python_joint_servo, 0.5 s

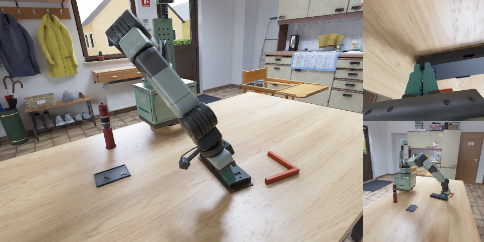R joints 43 73 40 83 -22 38 -86, 545 -113 805, 10 42 -90, -98 22 0, 8. Camera 888 -491 1195, -78 50 -37, 56 82 -6
arm.servo_j([0.747, 1.282, 0.694, 1.442, -0.382, 0.661, -1.502])
arm.gripper.move(0.008)

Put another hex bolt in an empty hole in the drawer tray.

arm.gripper.move(0.023)
